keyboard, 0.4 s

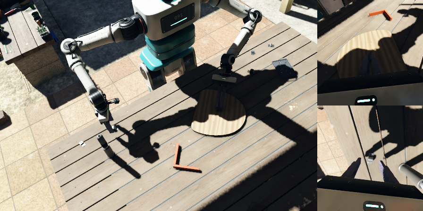R -421 1244 762, 1 100 -1, 14 -1 -99, 71. L 197 1245 852, -23 67 -71, -95 -1 30, 9. Base. Camera 1287, -10 81 57, 99 12 0

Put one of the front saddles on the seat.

L> a1 f6 x9
